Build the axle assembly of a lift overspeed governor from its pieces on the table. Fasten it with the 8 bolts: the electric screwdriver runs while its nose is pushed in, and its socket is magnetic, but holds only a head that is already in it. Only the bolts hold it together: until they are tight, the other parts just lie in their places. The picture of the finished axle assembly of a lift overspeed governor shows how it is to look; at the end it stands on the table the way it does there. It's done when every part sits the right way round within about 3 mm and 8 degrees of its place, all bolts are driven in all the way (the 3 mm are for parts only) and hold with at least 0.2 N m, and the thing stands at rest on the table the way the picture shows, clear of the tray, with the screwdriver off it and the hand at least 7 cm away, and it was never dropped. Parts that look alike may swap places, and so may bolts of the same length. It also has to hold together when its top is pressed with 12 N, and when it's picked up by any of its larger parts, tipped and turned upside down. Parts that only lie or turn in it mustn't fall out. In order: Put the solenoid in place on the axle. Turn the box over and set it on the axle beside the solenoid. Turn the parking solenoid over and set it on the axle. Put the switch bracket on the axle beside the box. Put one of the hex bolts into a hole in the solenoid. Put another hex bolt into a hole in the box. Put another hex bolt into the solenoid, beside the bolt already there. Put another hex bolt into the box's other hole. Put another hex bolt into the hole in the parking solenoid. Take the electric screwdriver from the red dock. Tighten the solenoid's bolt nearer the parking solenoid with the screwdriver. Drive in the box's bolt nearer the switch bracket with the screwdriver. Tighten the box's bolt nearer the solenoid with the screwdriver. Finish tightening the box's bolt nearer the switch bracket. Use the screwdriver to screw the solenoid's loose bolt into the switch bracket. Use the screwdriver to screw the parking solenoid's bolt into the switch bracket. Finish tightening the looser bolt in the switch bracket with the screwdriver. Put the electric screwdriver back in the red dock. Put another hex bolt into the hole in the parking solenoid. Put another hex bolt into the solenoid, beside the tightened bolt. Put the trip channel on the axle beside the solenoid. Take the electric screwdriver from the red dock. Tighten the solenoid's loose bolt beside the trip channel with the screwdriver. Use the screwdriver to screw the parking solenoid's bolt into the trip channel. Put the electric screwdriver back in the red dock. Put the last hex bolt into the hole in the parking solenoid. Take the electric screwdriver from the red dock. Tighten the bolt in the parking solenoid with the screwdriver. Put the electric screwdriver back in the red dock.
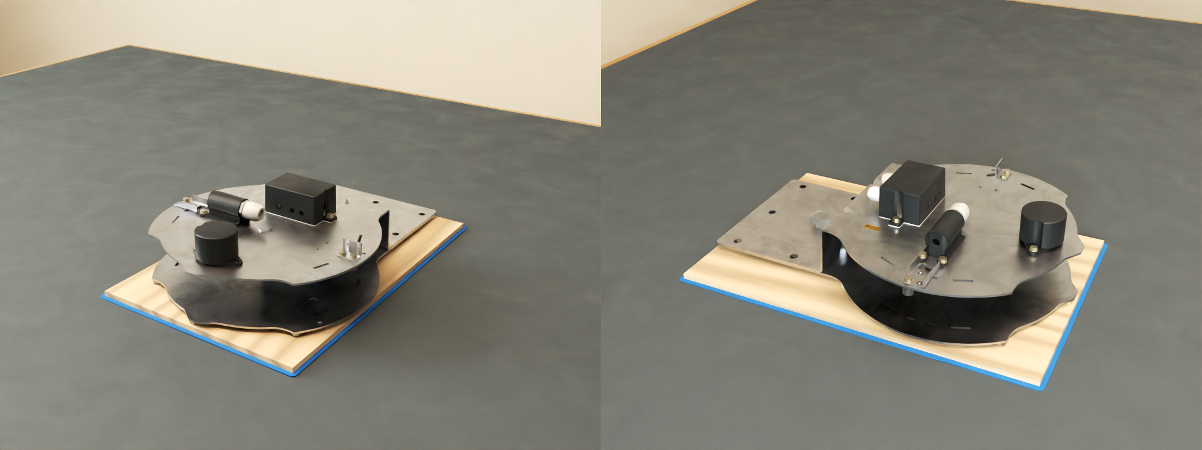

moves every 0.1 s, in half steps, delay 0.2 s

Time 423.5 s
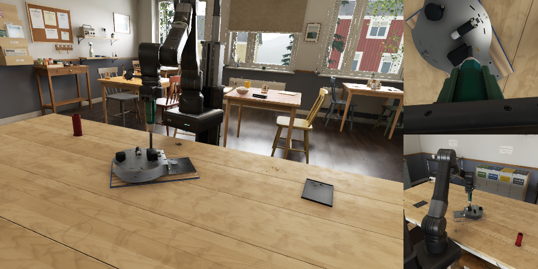C520 R457566470499600501516500599031e483455543

R499504503
hold
hold
hold
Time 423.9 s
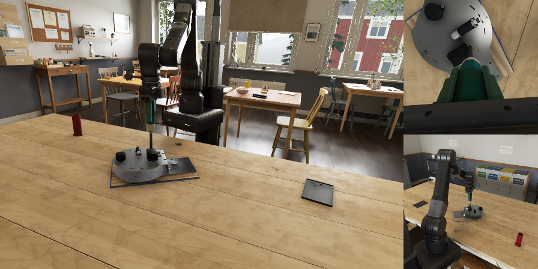C520 R457567470499600500516500599031e483455542

hold
hold
hold
hold
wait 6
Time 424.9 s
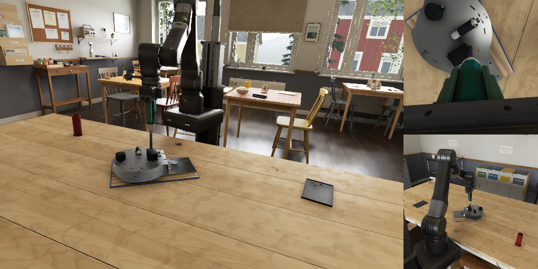C520 R457567470499600500516500599031e483455542

hold
hold
hold
hold
hold
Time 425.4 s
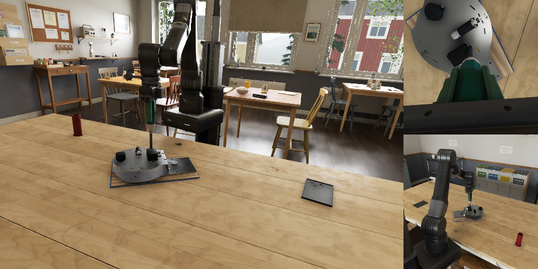C520 R457567470499600500516500599031e483455542

hold
hold
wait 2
R499504503
R499506503
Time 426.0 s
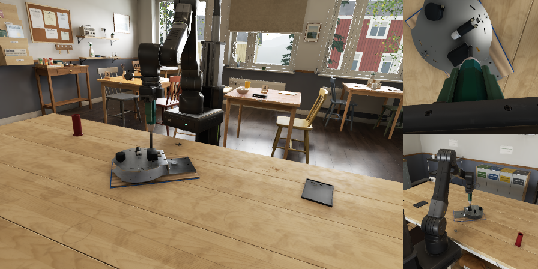C520 R457567470499600500516500599031e483455542

R499508503
R499508503
R499508503
R499508503
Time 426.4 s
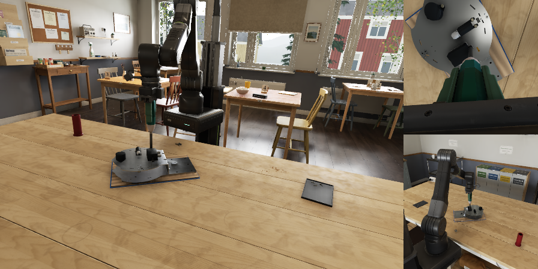C520 R457567470499600500516500599031e482456542

hold
hold
hold
hold
hold
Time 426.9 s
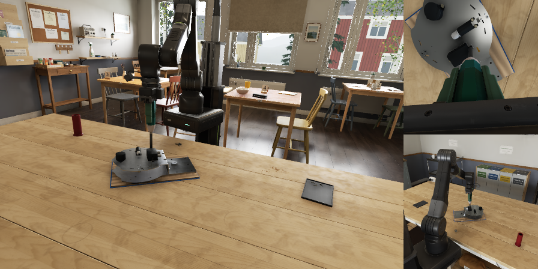C520 R457567470499600501516500599031e482456542

hold
hold
hold
hold
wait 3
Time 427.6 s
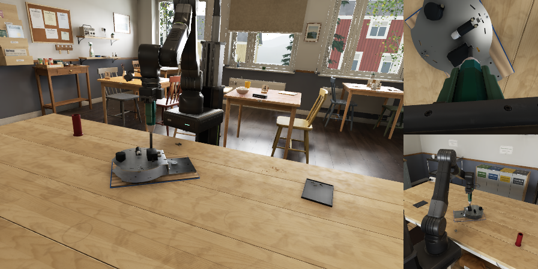C520 R457567470499600501516500599031e482456542

hold
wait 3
R499506503
R499504503
R499502503
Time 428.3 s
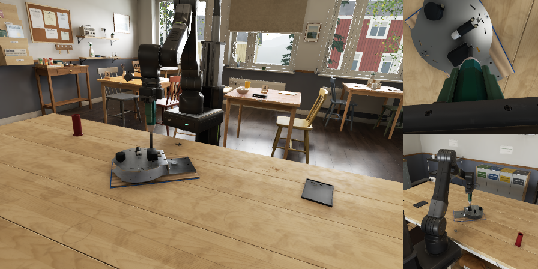C520 R457567470499600501516500599031e482456542

R499500503
R499500503
hold
hold
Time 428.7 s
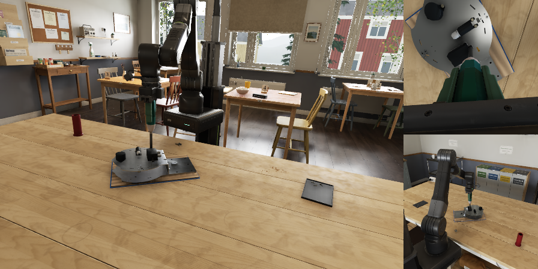C520 R457567470499600501516500599031e482456542

hold
hold
hold
hold
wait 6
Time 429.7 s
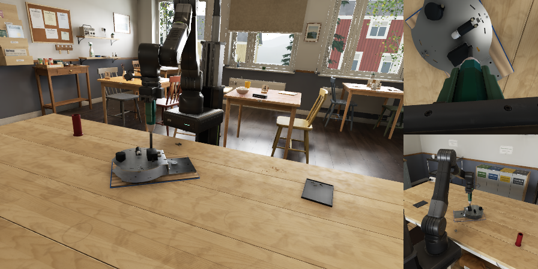C520 R457567470499600501516499599031e483456542

hold
hold
hold
hold
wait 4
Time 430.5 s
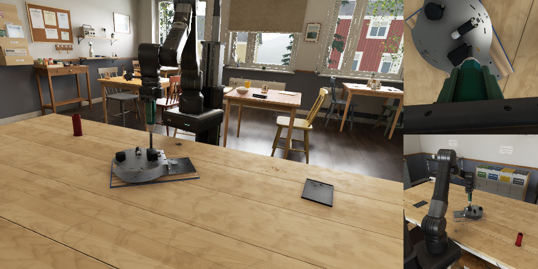C520 R457567470499600501516499599031e483456542

hold
hold
R499500503
hold
R501498502
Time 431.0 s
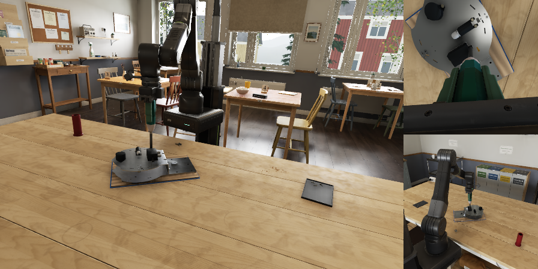C520 R457567470499600501516499599031e483456542

R501496502
hold
hold
R500496504
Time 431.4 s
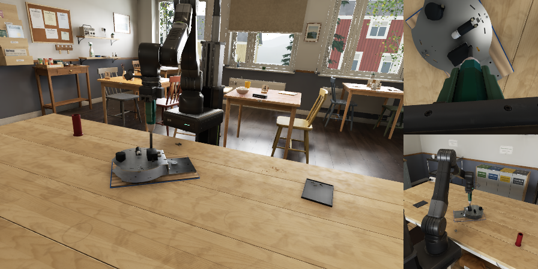C520 R457566470499600501516499599031e483455542

hold
hold
R499498503
R499500503
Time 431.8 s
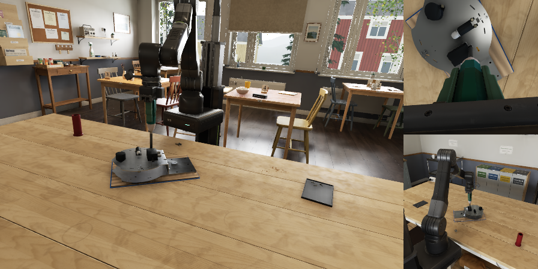C520 R457566470499600501516500599031e483455543

R499502503
R499504503
hold
hold
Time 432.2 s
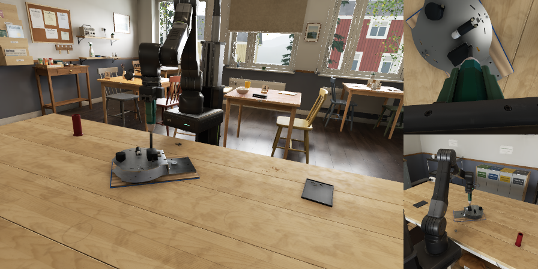C520 R457566470499600500516500599031e483455542

hold
hold
hold
hold
hold
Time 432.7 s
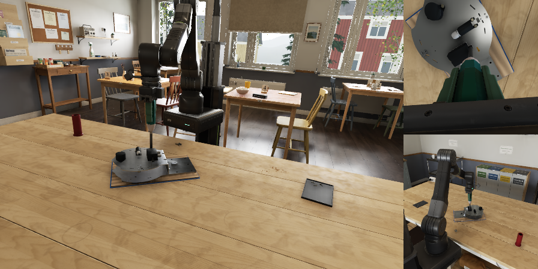C520 R457567470499600501516500599031e483455542

hold
hold
hold
hold
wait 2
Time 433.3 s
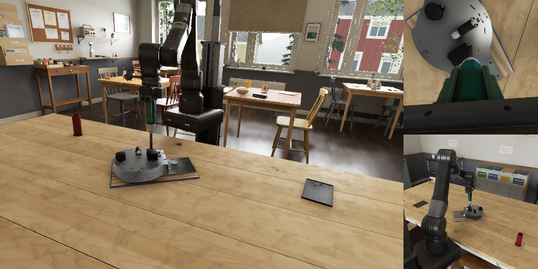C520 R457567470499600501516500599031e483455542

hold
hold
hold
hold
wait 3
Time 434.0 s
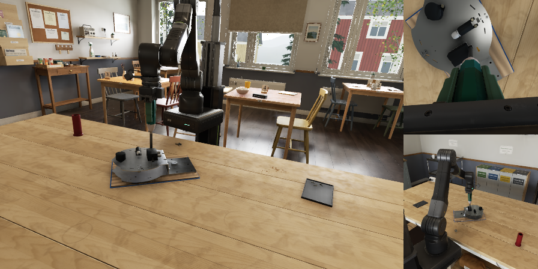C520 R457567470499600501516500599031e483455542

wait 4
R499500503
R499498503
R499496503
hold
hold
